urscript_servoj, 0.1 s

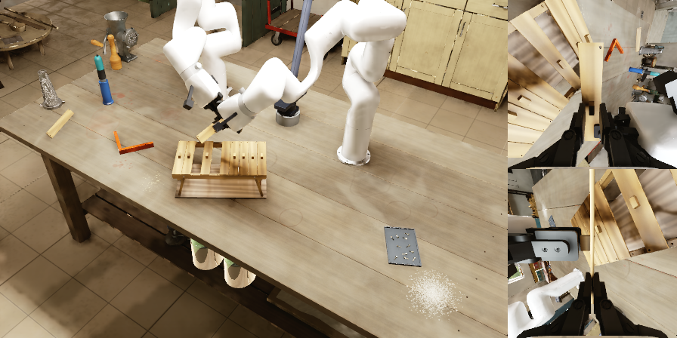R joints 63 -23 -34 147 45 38 -5, 385 -47 235, 0 71 -70, 0 -70 -71, 3. L joints 45 -6 -16 131 57 46 -10, 440 1 245, -1 -71 -71, 0 -71 71, 20. Camera 1419 793 1126, -63 -42 -65, -56 83 0
servoj([1.0928, -0.4038, -0.5883, 2.5600, 0.7932, 0.6656, -0.0791]) # right
rq_move(247) # right
servoj([0.7787, -0.1033, -0.2784, 2.2905, 0.9928, 0.8013, -0.1691]) # left
rq_move(198) # left

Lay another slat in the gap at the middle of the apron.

rq_move(255) # right
servoj([0.7872, -0.0878, -0.2696, 2.2929, 1.0149, 0.7776, -0.1765]) # left
